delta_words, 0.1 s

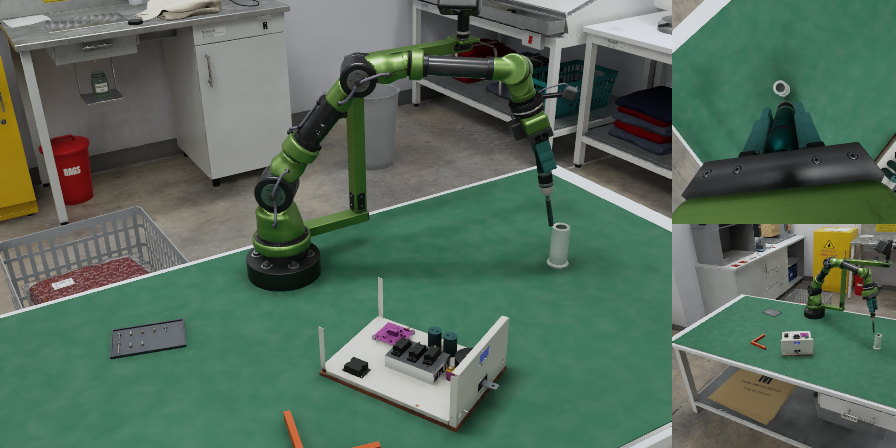R 418 642 1496, 37 93 3, 6 1 -100, 31. Camera 905, -2 46 89, 100 4 0

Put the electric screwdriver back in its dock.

R right 18 up 2 away 13 ccw 2 tipright 1 close 31
